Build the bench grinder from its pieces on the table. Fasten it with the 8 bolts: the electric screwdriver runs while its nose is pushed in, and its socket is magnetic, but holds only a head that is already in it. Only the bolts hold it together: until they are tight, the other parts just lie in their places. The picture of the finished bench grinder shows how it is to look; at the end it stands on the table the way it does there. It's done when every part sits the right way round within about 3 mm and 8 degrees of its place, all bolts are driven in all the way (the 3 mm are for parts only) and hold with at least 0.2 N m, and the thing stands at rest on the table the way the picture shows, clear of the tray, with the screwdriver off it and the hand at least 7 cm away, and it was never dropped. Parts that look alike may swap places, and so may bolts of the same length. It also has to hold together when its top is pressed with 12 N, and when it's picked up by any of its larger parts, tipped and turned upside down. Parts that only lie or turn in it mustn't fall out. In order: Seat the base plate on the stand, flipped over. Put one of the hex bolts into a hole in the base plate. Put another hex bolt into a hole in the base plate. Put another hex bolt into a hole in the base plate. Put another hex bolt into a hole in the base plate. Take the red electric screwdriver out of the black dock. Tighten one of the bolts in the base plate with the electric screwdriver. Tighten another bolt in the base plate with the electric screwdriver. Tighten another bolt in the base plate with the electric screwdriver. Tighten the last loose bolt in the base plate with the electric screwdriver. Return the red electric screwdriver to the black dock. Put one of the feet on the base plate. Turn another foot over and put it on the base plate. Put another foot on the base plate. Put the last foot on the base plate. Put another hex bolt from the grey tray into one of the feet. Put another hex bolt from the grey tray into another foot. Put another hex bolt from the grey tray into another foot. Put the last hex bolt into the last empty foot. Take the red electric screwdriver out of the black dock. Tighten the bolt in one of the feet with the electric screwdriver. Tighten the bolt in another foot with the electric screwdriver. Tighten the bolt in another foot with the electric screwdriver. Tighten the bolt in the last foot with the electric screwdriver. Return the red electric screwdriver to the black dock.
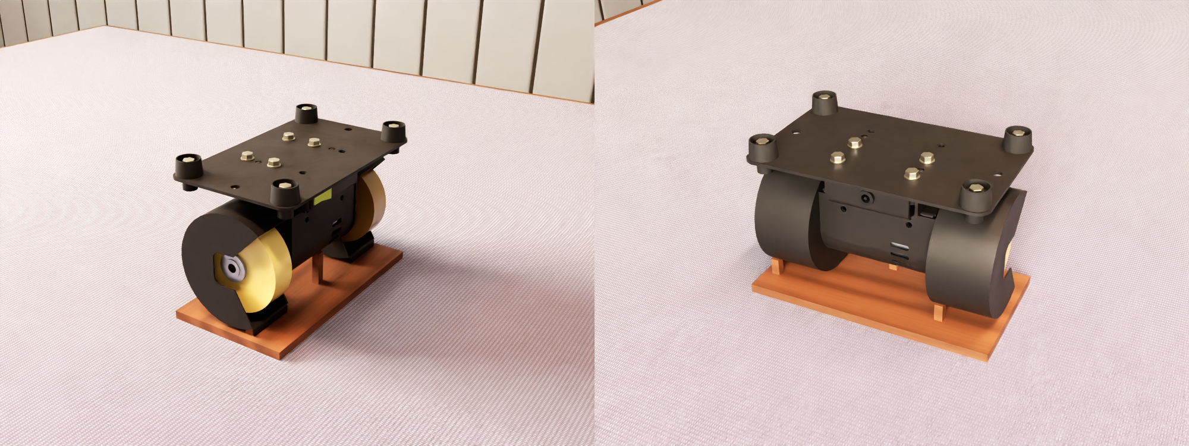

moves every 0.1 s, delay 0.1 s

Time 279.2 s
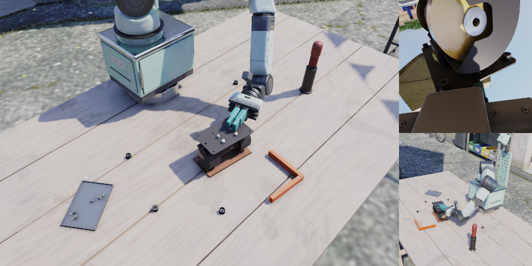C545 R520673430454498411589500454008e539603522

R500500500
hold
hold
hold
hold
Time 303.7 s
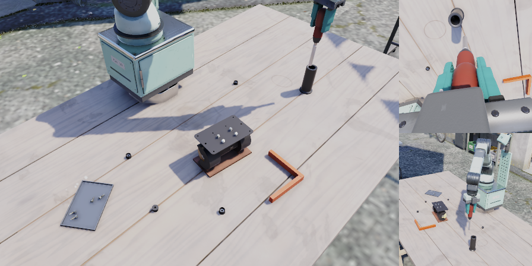C545 R589630496500600500552500415034e513542502

R471480459500516501500
R470483459500517501500
R468485459500518500500
R467487460500518500500
R465489461500518500500
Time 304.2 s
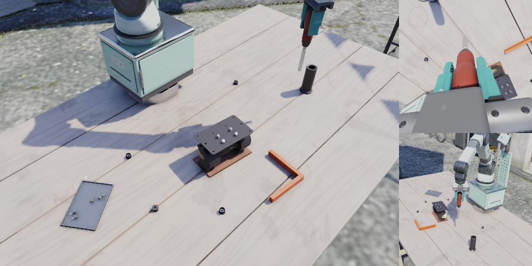C545 R572622474500600500523500403034e500533496

R463492462500519500500e479487496
R463495465500518501500
R463498466500518501500
R461501465500519500500
R461503467500519500500
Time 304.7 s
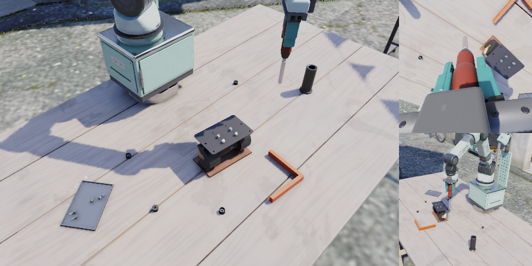C545 R553620454500600500488500401034e490527492

R459507467500519500500
R459510469499519501500
R458513470499519501500
R461515474500517500500
R462519476500517500500
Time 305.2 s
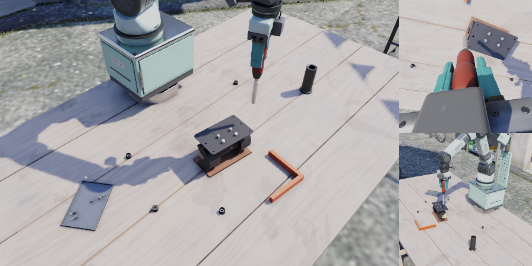C545 R531626438500600500455500411034e483525488

R468520480500515500500
R475519485500511500500
R484515491500507500500
R491510495
R497505498
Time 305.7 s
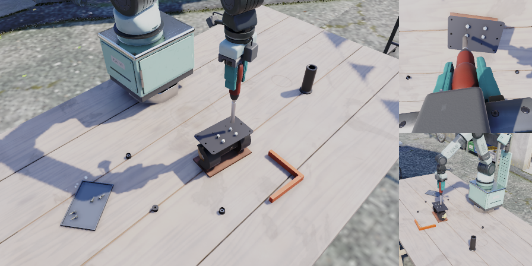C545 R520636430500600500440500420034e483526483

R500502500
R500501500500501500500
hold
R500500500500500500500
hold
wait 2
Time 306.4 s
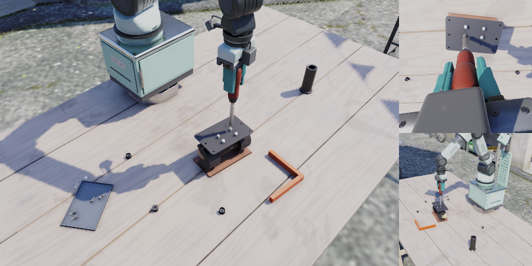C545 R520637430500600500439500420034e484527482

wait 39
R500500500
R500502500
R500504501
R500505501
R500504500
hold
hold
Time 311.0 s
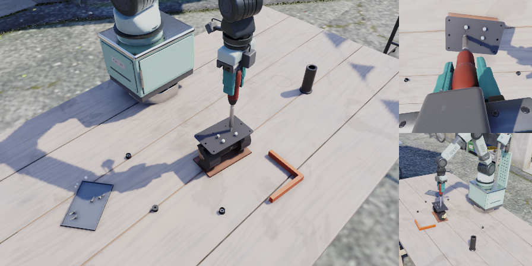C545 R520639430500600500439500420034e485527482

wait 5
R501500500
R501502500
hold
R500501501
R500501500
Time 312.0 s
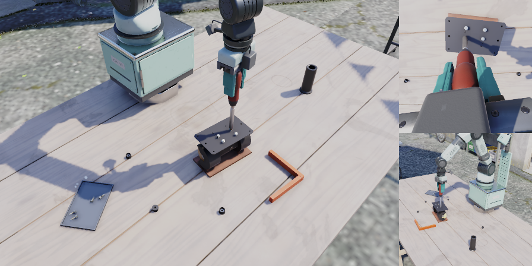C545 R520640430500600500439500420034e485528481

R500501500
R500501500
R500502500
hold
R500502500
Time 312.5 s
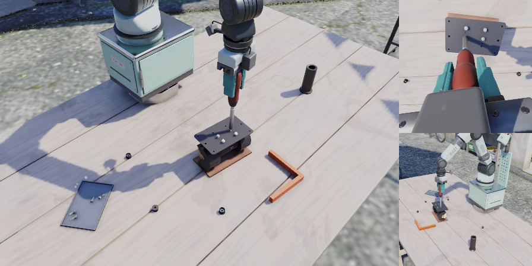C545 R520640430500600500439500420034e485528481

hold
R500503501
hold
R500502500
hold
hold
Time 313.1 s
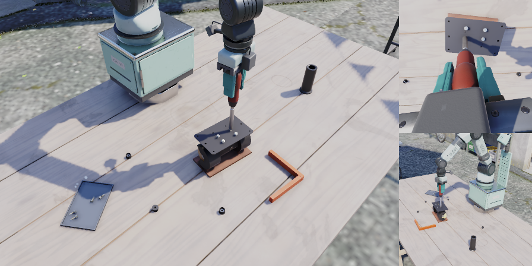C545 R520640430500600500439500420034e485528481

R500503501
hold
hold
hold
hold
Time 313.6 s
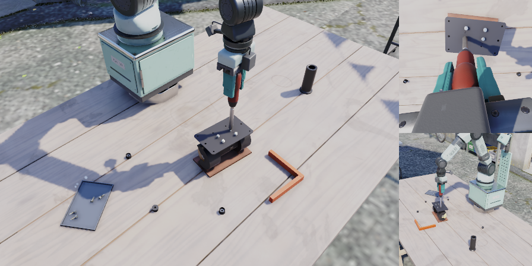C545 R520641431500600500439500420034e486528481

hold
R500501500
R500502500
hold
hold
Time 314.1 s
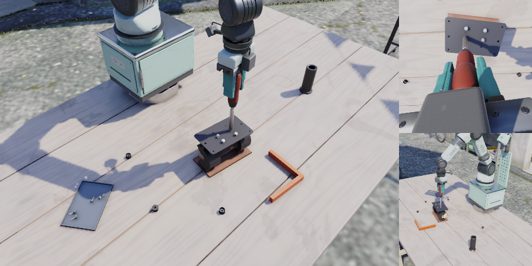C545 R520641430500600500439500420034e486528481

hold
R500502500
hold
hold
R500503500
hold
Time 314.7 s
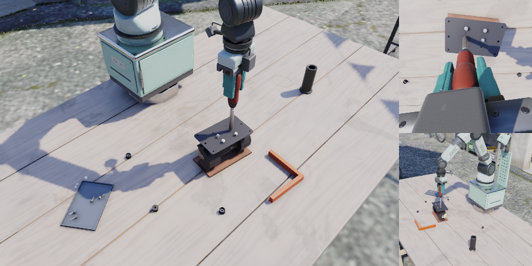C545 R520641430500600500439500420034e486528481

R500502500
hold
hold
hold
hold
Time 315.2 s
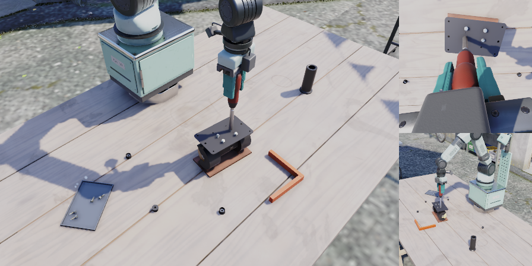C545 R520641430500600500439500420034e486528481

R500503500
hold
hold
hold
hold
